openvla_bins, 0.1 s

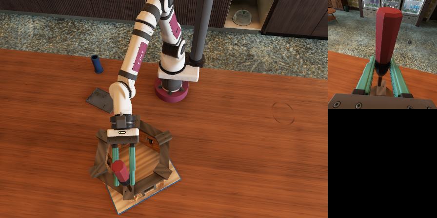R -105 191 604, 5 99 -12, -100 4 -3, 30. Camera 936, 0 -53 -85

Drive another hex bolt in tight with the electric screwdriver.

128 128 128 128 128 128 0
